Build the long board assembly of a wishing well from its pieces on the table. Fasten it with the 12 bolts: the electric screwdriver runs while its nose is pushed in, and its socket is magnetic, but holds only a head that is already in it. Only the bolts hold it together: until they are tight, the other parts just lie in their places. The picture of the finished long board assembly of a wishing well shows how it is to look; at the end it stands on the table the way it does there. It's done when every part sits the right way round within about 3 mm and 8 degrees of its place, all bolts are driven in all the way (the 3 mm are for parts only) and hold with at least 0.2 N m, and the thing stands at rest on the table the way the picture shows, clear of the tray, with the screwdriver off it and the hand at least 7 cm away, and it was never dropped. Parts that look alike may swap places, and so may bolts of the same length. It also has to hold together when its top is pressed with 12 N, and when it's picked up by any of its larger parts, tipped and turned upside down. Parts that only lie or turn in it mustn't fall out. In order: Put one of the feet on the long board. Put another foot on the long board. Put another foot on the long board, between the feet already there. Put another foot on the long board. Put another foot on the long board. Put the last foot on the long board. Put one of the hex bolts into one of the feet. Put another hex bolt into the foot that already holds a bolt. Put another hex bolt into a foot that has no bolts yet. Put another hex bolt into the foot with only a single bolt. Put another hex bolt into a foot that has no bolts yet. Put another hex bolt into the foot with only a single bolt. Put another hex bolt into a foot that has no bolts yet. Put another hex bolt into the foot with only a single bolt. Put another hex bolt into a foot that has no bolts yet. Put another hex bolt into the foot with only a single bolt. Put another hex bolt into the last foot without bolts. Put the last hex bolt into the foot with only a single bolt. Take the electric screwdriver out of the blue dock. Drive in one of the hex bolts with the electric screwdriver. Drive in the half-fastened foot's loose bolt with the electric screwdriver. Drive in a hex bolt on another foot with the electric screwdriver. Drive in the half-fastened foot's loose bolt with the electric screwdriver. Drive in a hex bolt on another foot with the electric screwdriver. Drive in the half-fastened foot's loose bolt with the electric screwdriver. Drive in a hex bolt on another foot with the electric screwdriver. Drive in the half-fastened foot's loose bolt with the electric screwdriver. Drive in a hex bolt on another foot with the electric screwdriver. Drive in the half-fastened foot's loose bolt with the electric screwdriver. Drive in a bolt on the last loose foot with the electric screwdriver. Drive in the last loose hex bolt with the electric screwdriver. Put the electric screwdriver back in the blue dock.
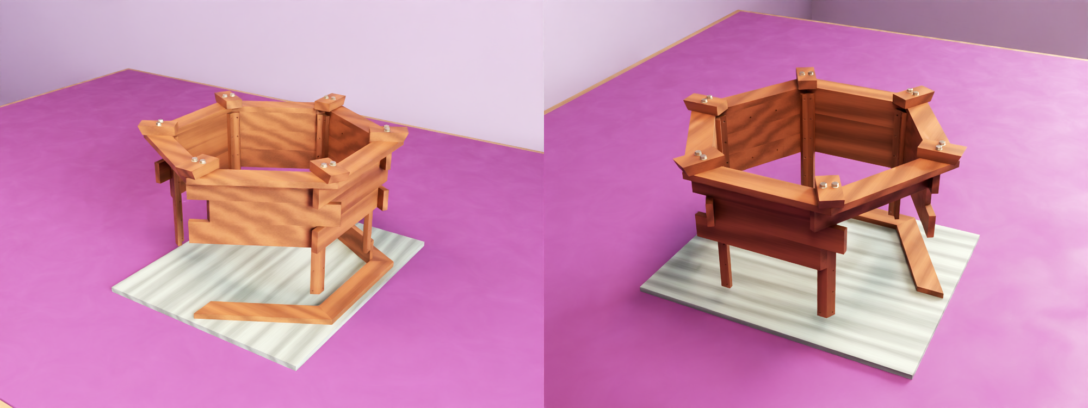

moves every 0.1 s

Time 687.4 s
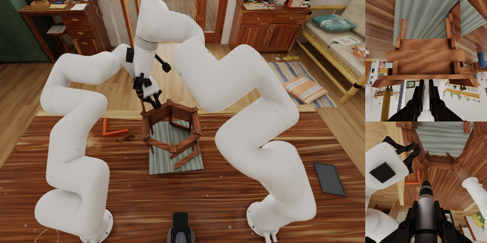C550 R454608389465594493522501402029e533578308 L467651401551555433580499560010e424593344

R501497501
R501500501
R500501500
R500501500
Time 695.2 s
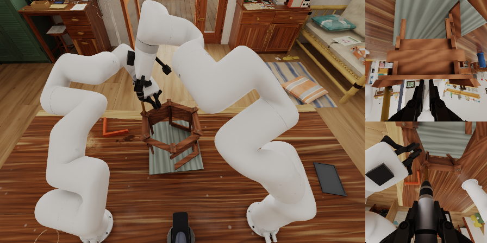C550 R454611389465593492525501403029e532578307 L467651401551555433580499560010e424593344

R501497501500495499500
R501493500
R501488500
R501482500500500500500
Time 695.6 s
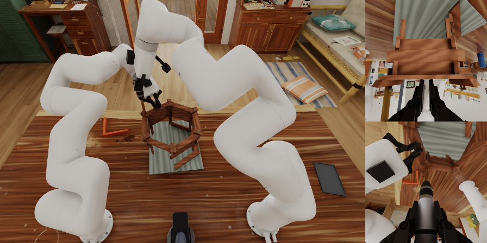C550 R454609389466594491529501404029e532579309 L467651401551555433580499560010e424593344

R501482501
R499488500
R499490500
R500491502500502500500
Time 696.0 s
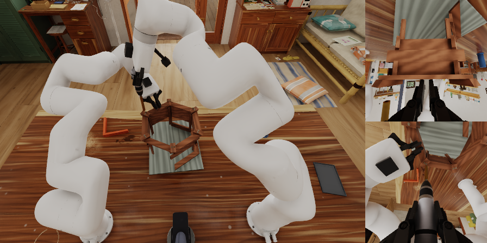C550 R454603389466594491529501404029e533580313 L467651401551555433580499560010e424593344

R503492505500505500500
R502493505500506500500
R502495505500505500500
hold
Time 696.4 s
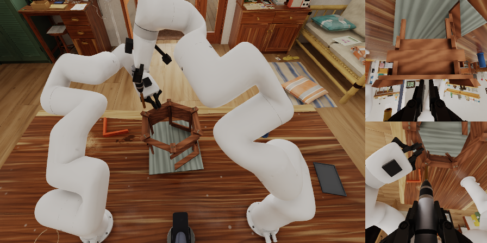C550 R455601391466594493522501403029e533580314 L467651401551555433580499560010e424593344

hold
hold
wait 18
R500501500
R500503500
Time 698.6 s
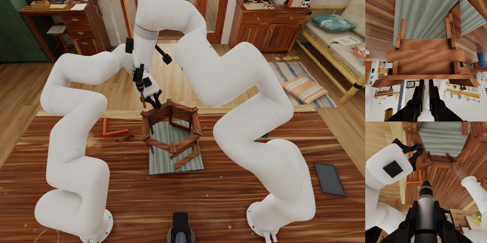C550 R455601391466594493522501402029e533580314 L467651401551555433580499560010e424593344

R500508500
R500513500
R500514500
R500512500
